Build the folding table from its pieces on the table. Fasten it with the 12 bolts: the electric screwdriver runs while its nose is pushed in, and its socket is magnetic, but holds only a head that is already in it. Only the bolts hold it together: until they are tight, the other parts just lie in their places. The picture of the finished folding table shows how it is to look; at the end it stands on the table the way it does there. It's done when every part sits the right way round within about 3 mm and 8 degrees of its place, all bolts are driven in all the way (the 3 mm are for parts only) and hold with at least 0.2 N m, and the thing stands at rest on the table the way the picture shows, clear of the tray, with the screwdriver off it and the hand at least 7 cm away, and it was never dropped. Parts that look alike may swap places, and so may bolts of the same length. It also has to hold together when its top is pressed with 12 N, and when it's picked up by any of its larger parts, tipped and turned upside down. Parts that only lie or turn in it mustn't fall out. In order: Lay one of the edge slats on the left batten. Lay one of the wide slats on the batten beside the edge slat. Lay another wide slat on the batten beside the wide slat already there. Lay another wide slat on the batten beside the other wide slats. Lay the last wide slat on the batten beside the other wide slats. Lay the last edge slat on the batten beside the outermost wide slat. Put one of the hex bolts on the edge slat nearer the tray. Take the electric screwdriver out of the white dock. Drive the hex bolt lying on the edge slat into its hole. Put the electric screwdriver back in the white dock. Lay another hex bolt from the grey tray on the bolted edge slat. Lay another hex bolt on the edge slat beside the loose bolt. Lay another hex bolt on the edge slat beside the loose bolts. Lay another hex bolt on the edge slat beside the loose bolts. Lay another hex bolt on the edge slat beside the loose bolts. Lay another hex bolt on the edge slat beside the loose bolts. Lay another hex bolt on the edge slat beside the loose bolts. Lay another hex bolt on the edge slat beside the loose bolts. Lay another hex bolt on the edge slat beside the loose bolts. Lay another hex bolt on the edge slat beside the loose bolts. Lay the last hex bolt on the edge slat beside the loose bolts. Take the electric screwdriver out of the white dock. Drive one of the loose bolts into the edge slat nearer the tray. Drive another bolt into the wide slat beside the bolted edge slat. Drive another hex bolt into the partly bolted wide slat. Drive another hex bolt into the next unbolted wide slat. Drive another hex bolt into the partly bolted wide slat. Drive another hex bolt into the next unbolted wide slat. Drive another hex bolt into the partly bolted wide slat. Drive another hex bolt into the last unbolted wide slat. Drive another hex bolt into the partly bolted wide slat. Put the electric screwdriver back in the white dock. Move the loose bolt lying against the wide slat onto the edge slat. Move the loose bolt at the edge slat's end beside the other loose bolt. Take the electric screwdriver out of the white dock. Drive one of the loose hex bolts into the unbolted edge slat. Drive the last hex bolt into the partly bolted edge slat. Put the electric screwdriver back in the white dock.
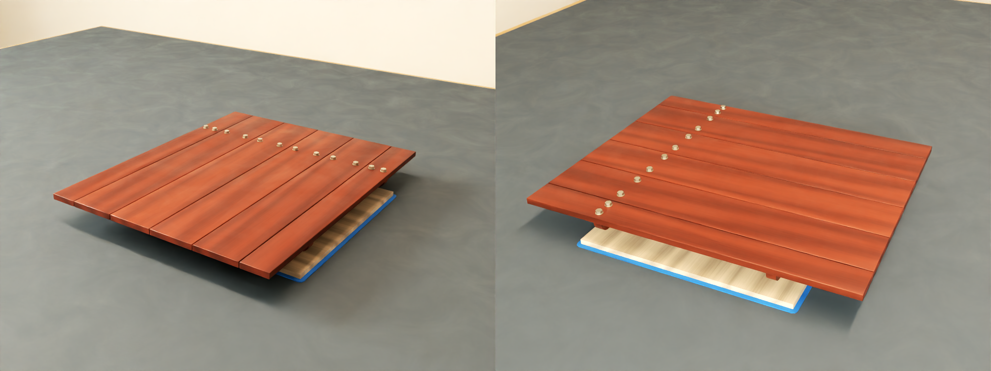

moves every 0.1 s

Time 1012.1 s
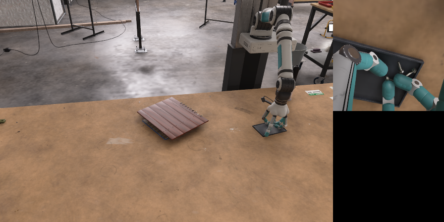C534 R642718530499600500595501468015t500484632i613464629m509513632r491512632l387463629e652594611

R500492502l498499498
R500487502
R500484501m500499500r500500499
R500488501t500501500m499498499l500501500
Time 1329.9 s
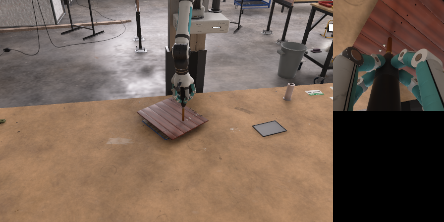C534 R519674528507600504464499593026t500478645i519493644m512517645r488518645l478493645e527543601

Rt498523486
Rt498523486
Rt498523486
Rt498523486
Rt498523486
Rt498523486l533515472
R500500501t498523486
R500503502t498523486
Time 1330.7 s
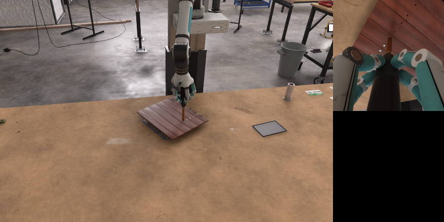C534 R519674528507600504464499593026t500478645i519493644m512517645r488518645l478493645e527544601

R500505502t498523486l533514472
R500504501t498522487
R500504502t498522486r509468478
R500504502t498523486
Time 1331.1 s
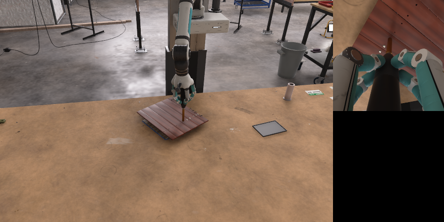C534 R519675528507600504464499593026t500478645i519493644m512517645r488518645l478493645e527545600

Rt498523486
R500504502t498522487
R500504502t498522487
R500505502t498522487
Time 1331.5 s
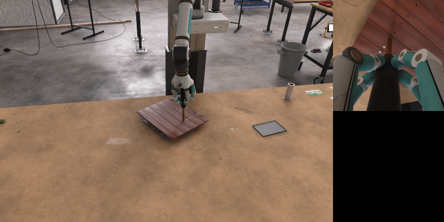C534 R519676528507600504464499593026t500478645i519493644m512517645r487518645l478493645e527545600

Rt498522486
R500505503t498522487
R500506503t498522486
R500506503t498522487
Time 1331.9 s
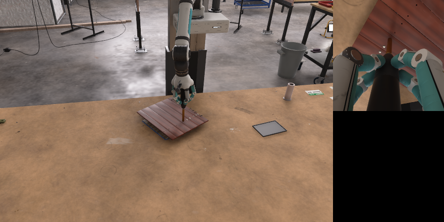C534 R519676528507600504464499593026t500478645i519493644m512517645r488518645l478493645e527545600

R500507503t498522487r509469479
Rt498521487
Rt498522487
R500508503t498522487
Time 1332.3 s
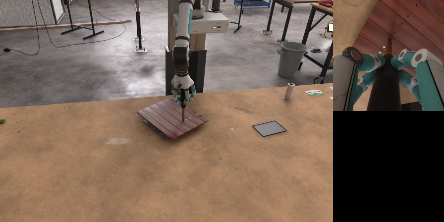C534 R519676528507600504464499593026t500478645i519493644m512517645r488518645l478493644e527545600

Rt498522487
R500509504t500521487i474509481m484477480r518475479l529509480
R500510504
R500510504m484477481
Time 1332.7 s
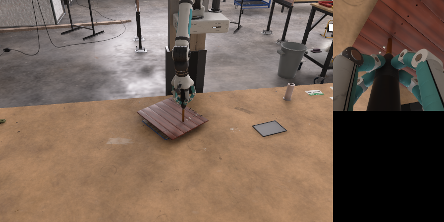C534 R519677528507600504464499593026t500479645i519494643m511516644r488519645l478493645e527545600

R500511504
hold
R500512504
hold
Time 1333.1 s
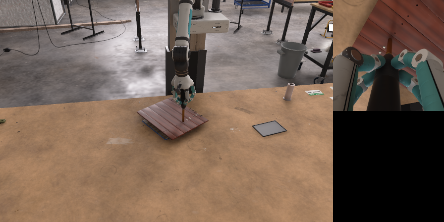C534 R519677528507600504464499593026t500479644i519494643m511516644r489519645l478493645e526546600

R500513504
hold
R500513504i475508482
R500514504
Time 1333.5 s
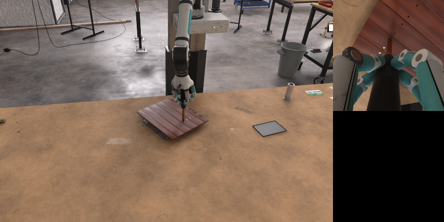C534 R519677528507600503464499593026t500479644i519494643m511516644r489519645l478493645e526546599

hold
Rt500521488
hold
hold
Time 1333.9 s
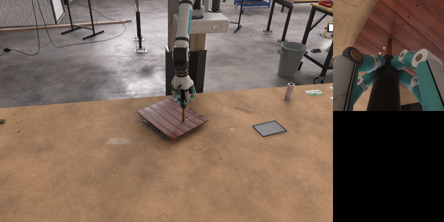C534 R519677528507600504464499593026t500479644i519494643m511516644r489519645l478493645e526546599

hold
hold
hold
hold
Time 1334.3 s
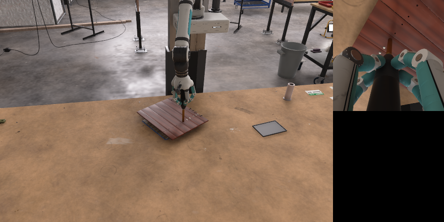C534 R519677528508600504464499593026t500479644i519494643m511516644r488519645l478493645e526546599

hold
hold
hold
hold
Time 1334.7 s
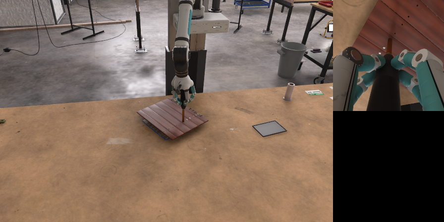C534 R519677528508600504464499593026t500479644i519494643m511516644r489519645l478493645e526546599

hold
hold
R500512504r511472481l531503481
Ri479516484l531496482
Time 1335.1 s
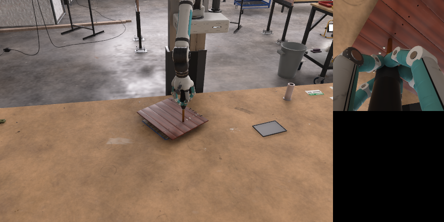C534 R519678528507600504463499593026t500479644i513485642m519507642r501522642l478506643e527546599

Rm477487484l530493483
hold
Rl531495482
Rm477486484
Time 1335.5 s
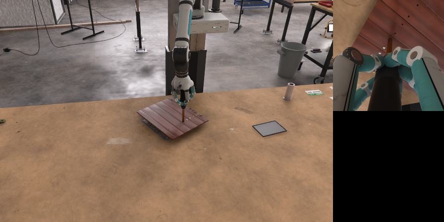C534 R519678528507600504464499593026t500479645i514485642m519508642r500522642l477505643e526546599

hold
hold
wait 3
R500512504t500517490i482512487m483487487r506477486l526498485
Rt500507497i493506496m492495496r502491496l510499496
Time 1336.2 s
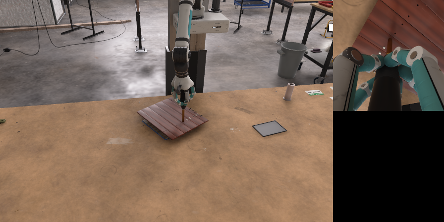C534 R519678528507600504464499593026t500479645i514485642m519508642r500522642l477505643e526546599

Rt500499500i500500501m500500501r500500501l500500501
Ri501500500m500501500r499500500l500499500
Rt500499500r499500500l500499500
Ri501500499m500501499l500499499
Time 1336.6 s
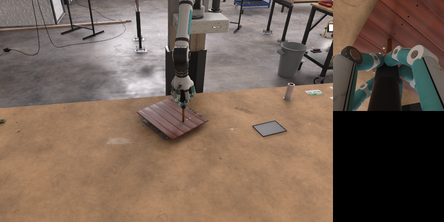C534 R519678528507600503464499593030t500477645i515484642m520509642r499524643l475505644e526546599

Rt500498500i503500500m501502500r498501500l499498500
Rt500496499i504500500m502503500r498502499l498498499
Rr498502499l498498499
Rt500499500i501500500l498498500
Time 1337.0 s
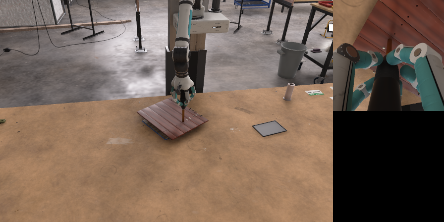C534 R519678528507600503464499593036t500473644i518484642m522512642r497526642l473504643e527546599

hold
R501509504t500500501i503502502m499504502r495500502l499496502
R501504504t500498501i506504503m498508503r491499503l499492502
R501498504t500497501i508505503m497509503r490499503l499491502
R500493503t500499502i506505503m496507503r491498503l500492502
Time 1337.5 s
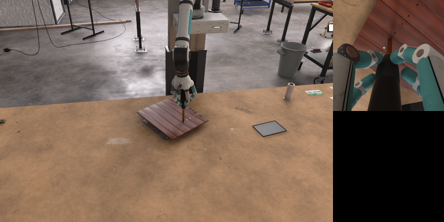C534 R519677528507600504464499593039t500472646i524488645m519519645r489525645l472496645e527545600

R501493500500500501500t500503501i500504502m495501502r496495502l503496502
R502496497499500502500r499496501
R502499497t500501500i500501500m499499500r500499500l501499500
R500501500500500501500t500505498i494502497m496494497r504494497l507502497
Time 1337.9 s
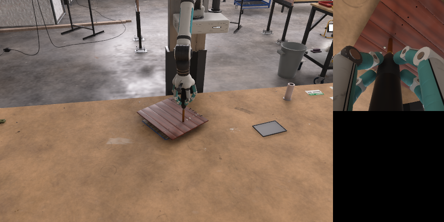C534 R520675527505600503464499593036t500474647i525492647m515520647r485521647l474491647e528544600

R499503502t500501500i499501500m499500500r501499500l503501500
R500505502m499500500l501500500
Rt500503499i497501499m497497499r502497499l504501498
Rt500507497i492503496m495492496r505492496l509503496
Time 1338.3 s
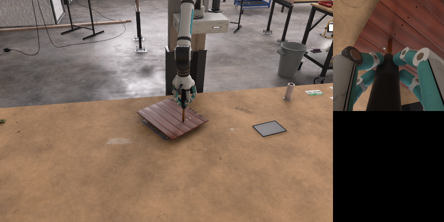C534 R520676527505600503464499593032t500475646i523493646m513519646r486520646l476492646e528545600

Rt500508496i491503495m494491495r506491495l510503495
Rt500514492i483506490m487486489r510483489l520503489
Rt500521487i475510482m479479480r514473480l531504480
Rt500522487i474510482m480478480r516473479l532505479
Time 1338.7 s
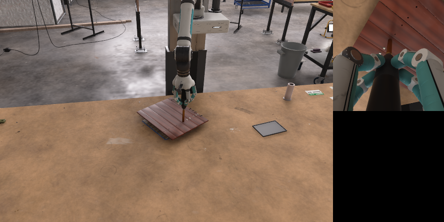C534 R520676527505600504464498593027t500478645i519494644m513515645r488519645l477494645e528545600

Ri475509483
hold
R500500502
R499496501m481479481r516474480l532505479
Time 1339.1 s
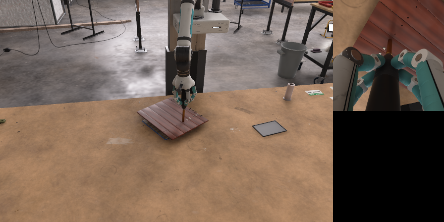C534 R520676527505600504464498593026t500478645i519494644m512515644r488518645l477494645e528545600

R499491501m480479481
R500485501
R500478501
R500478501i476508484
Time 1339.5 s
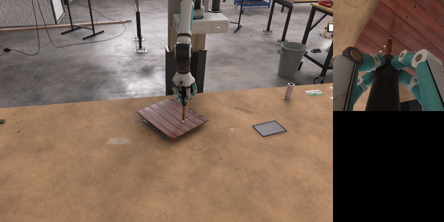C534 R520672527505600504464498593026t500478645i519495644m511516644r487518645l477493645e528542601

R500479501m481479481
R500487501
R500494501i476507484
hold
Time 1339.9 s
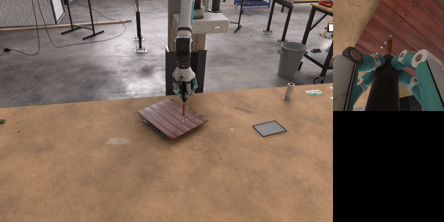C534 R520666527505600504464498593026t500478645i518495644m511516644r487518645l477493645e528539603

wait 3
Ri477507485
Rr517474479
Rm481480481l533505478
Ri477506485
hold
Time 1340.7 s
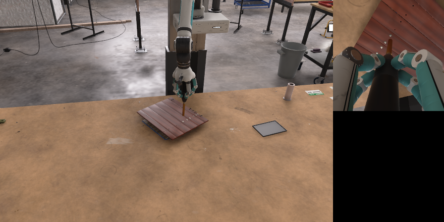C534 R520666527505600504464498593026t500478645i518495644m511516644r486517645l477492645e528539603

R502498503499494501500l533506478
R504499506497487502500t499522487
R507499510496477503500m481480482
R509498513495469505500
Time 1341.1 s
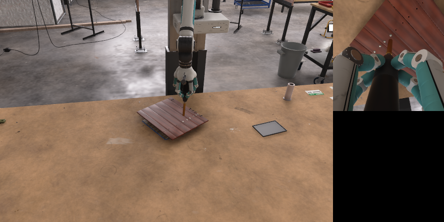C534 R522667529502600501447500585026t500478645i518495644m511516644r486517645l477492645e530536605

R511498515495463507500i477505486
R512498516496461508500
R511499516497461509500t499522486m482480482
R511499515498461510500t499522486
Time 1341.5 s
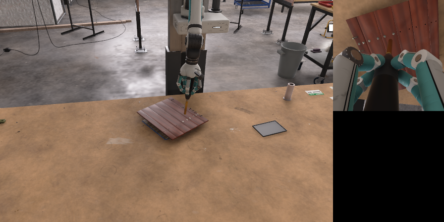C534 R526667535492599492410496544026t500478645i518495644m510516644r486517645l477492645e535530609

R512499516499461511500t499522486l533507477
R512499516500461511500t499522486
R512500516501461512500t499522486
R512500515502462513500t499522486r518475479
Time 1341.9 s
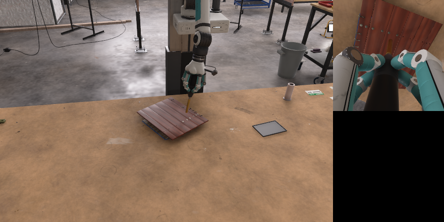C534 R531667541482597484403480487026t500478645i518494644m510516644r486517645l477492645e541525613

R513500516503462514500t499522486i478504486
R513499516504463515500t499522486
R512500516505463516500t499522486i478504487m482481483
R511501515506463517500t499522486
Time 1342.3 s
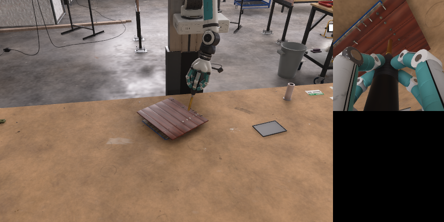C534 R536668548472593476431463438026t500478645i518494644m510516644r486517645l477492645e547523616

R511502515507464517500t499522486
R511502515507465518500t499522486
R511503515508465519500t499522486
R511503515509466519500t499523486
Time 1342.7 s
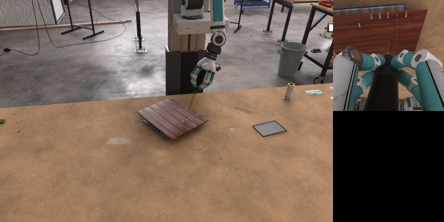C534 R541669553462587468483460410026t500478645i518494644m510516644r486517645l477492645e554523617

R511504515511467520500t499523486r518475479l534507476
R510504515511467521500t499522486
R510505516512468522500t499522486
R510505515513469523500t499523486
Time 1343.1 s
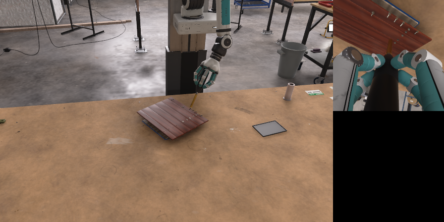C534 R545671559454580461539479410026t500478645i518494644m511516644r487517645l477492645e562526617

R510506514514470523500t499523486
R510507513514470523500t499522486i479504488m483481484
R511508514515471524500t499522486
R511508515516473525500t499523486i479503488l534507475
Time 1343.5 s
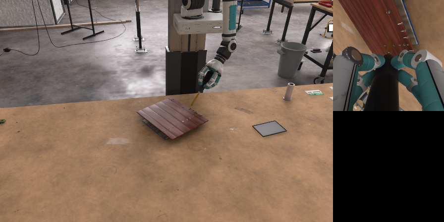C534 R550675565446571455575516436026t500478645i519494644m511516644r487518645l477493645e572531616

R511508515516474526500t499523486
R510510514517474526500t499523486
R510511514518475527500t499523486m482482484l534507476
R509511514518476527500t499523486
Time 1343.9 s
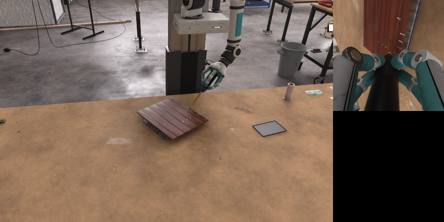C534 R554679570439561449578559477026t500478645i519494644m511516644r487518645l477493645e583540616

R510511514519478528500t498523486
R511511513520479528500t498523485
R511512513520480529500t498523485
R511512514520480529500t498523485
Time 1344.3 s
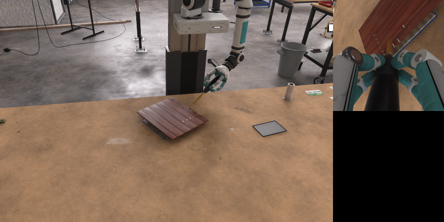C534 R559684576433549445547586519026t500478645i518494644m511516644r487518645l477493645e595552617

R511512514521482529500t498523486l534506475
R510511514522483530500t498523486
R510512514522485530500t498522486
R510512514523486531500t498522486i480503489r518474479
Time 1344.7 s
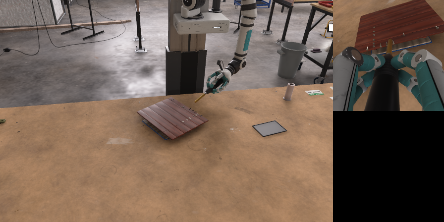C534 R563689581428537441499584553026t500478645i518494644m511516644r487518645l477493645e605564622

R510512514523487531500t498523486
R509512514523488531500t498523486
R508513513523489531500t498522486
R507515511522491529500t498522486m482483485
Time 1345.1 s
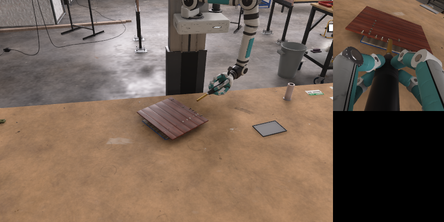C534 R568694587425523438455551573026t500478645i518494644m511516644r487518645l477493645e612578628

R501519504515495520500t498523486
R493521496507498509500t498523486
R488515492t498522486
R489507492t498522486
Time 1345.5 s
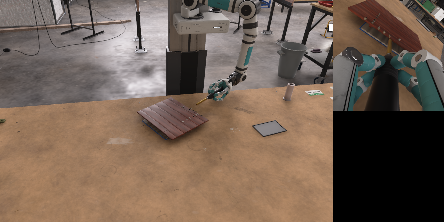C534 R566702586424518437443530577026t500478645i518494644m511516644r487518645l477493645e612589627

R493501496t498523486m483483485
Rt498523485
Rt498522486
Rt498522486
Rt498523486i481503490
Rt498523486
Rt498523486
Rt498522486
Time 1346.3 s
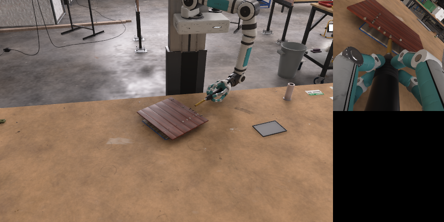C534 R565703585425518437444531577026t500478645i519494644m511516644r487518645l477493645e611590625

Rt498522486l535506475
Rt498523486
Rt498523486
Rt498522486m483483486
Rt498522486
Rt498523486
Rt498523485
Rt498523485i481502490l535506474
Rt498522486
Rt498522486
Rt498523485
Rt498523485i482502490
Rt498523486m484483486
R499499500t498522486
R497499499t498522486
R494499497t498523485
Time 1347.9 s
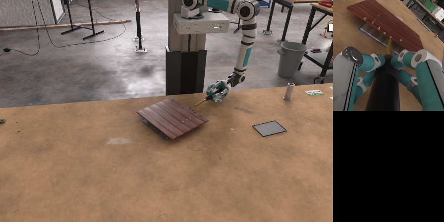C534 R564703584425518437444531577026t500478645i519494644m511516645r487518645l477493645e610590625

R492500495t498523485r517473478
R491500494t498522486i482502491m484484486
R492500495t498522486
R492499495t497522486
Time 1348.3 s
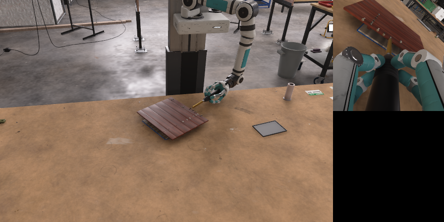C534 R561704581424518437444531577026t500478645i519494644m511516645r487517645l477492645e608590622

R493499496t497523486
R494499497t497523486
R495500498t497523486
R496500498t497523486
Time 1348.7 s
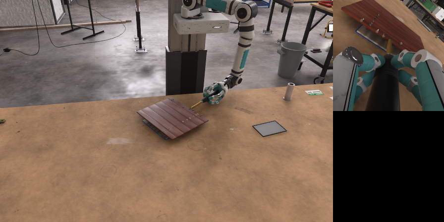C534 R559704580424518437444531577026t500478645i519494644m511516645r487517645l477493645e606591620

R496499498t497523486
R497499499t497523486
R497499500t497523486
R498500500t497523486
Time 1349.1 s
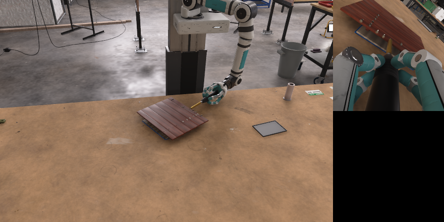C534 R558704579425518437443531577026t500478645i519494644m511516645r487517645l477493645e605591619

R498501500t497523486
R498502500t497523486m484484487
R497502499t497523486
R496501498t497523485
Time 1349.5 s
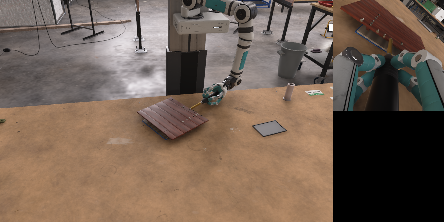C534 R558705579424518437443531576026t500478645i519494644m511516644r487518645l477493645e605592619

R495500498t497522485
R495500498t497522486
R495500498t497522486i483501491l535507473
R495500497t497522486
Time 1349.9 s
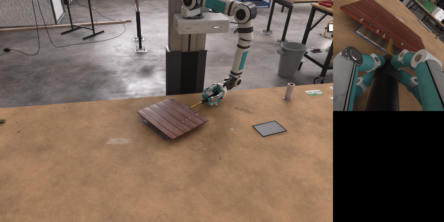C534 R557705579424518437443531576026t500478644i519494644m511516644r487518645l477493645e605592618

R495500498t497522486
Rt497522486
R498499500t497522487
R500498501t497522487
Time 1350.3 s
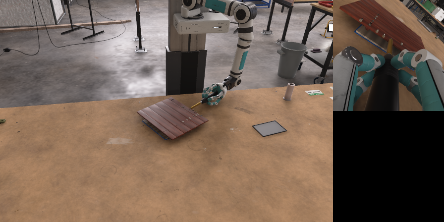C534 R558705579424518437443531577026t500478645i519494644m511516644r487518645l477493645e605592618

R501497502t497522486
R502496503t497522486i483502492l535506473
R503496505t497523486
R506496506t497523486
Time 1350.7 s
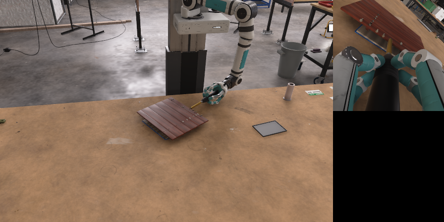C534 R559704580424518437444531577026t500478645i519494644m511516645r487517645l477493645e606591619

R509496508t497522486
R511497510500499500500t497522486
R511498510t497522486
R509498509t497522486
